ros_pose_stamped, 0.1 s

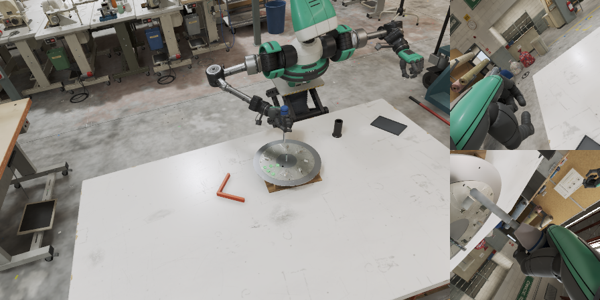R 545 -308 187, 99 -9 -8, 8 99 -13, 0, tips 35 64 102, 20 37 69, 5 36 69, -9 32 64, -22 30 62. L 530 297 270, 42 0 -91, -91 1 -42, 2, tips 17 -34 106, 18 -60 108, 7 -43 74, -10 -40 66, -21 -39 59. Base. Camera 1562 -770 1064, -75 12 -66, 26 96 -13
right_pose: {position: {x: 0.5453, y: -0.3077, z: 0.1869}, orientation: {x: -0.013, y: 0.736, z: -0.077, w: 0.673}}
right_gripper: {position: 0.0000}
right_thumb: {thumb_x: 0.0353, thumb_y: 0.0640, thumb_z: 0.1025}
right_index: {index_x: 0.0200, index_y: 0.0374, index_z: 0.0689}
right_middle: {middle_x: 0.0053, middle_y: 0.0362, middle_z: 0.0686}
right_ring: {ring_x: -0.0092, ring_y: 0.0315, ring_z: 0.0641}
right_little: {little_x: -0.0215, little_y: 0.0302, little_z: 0.0619}
left_pose: {position: {x: 0.5297, y: 0.2973, z: 0.2700}, orientation: {x: -0.688, y: 0.693, z: -0.154, w: 0.153}}
left_gripper: {position: 0.0024}
left_thumb: {thumb_x: 0.0174, thumb_y: -0.0342, thumb_z: 0.1062}
left_index: {index_x: 0.0181, index_y: -0.0600, index_z: 0.1075}
left_middle: {middle_x: 0.0066, middle_y: -0.0433, middle_z: 0.0744}
left_ring: {ring_x: -0.0100, ring_y: -0.0401, ring_z: 0.0660}
left_little: {little_x: -0.0211, little_y: -0.0388, little_z: 0.0594}
base: {forward: 0.0000, left: 0.0000, turn_left: 0.000}

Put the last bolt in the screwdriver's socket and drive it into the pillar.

right_pose: {position: {x: 0.5447, y: -0.3082, z: 0.1844}, orientation: {x: -0.013, y: 0.738, z: -0.077, w: 0.671}}
right_thumb: {thumb_x: 0.0342, thumb_y: 0.0659, thumb_z: 0.1017}
right_index: {index_x: 0.0202, index_y: 0.0433, index_z: 0.0559}
right_middle: {middle_x: 0.0052, middle_y: 0.0431, middle_z: 0.0566}
right_ring: {ring_x: -0.0109, ring_y: 0.0416, ring_z: 0.0551}
right_little: {little_x: -0.0214, little_y: 0.0392, little_z: 0.0489}
left_pose: {position: {x: 0.5294, y: 0.2975, z: 0.2701}, orientation: {x: -0.688, y: 0.693, z: -0.154, w: 0.153}}
left_gripper: {position: 0.0025}
left_thumb: {thumb_x: 0.0173, thumb_y: -0.0342, thumb_z: 0.1062}
left_index: {index_x: 0.0180, index_y: -0.0599, index_z: 0.1074}
left_middle: {middle_x: 0.0066, middle_y: -0.0434, middle_z: 0.0745}
left_ring: {ring_x: -0.0097, ring_y: -0.0407, ring_z: 0.0658}
left_little: {little_x: -0.0209, little_y: -0.0388, little_z: 0.0595}
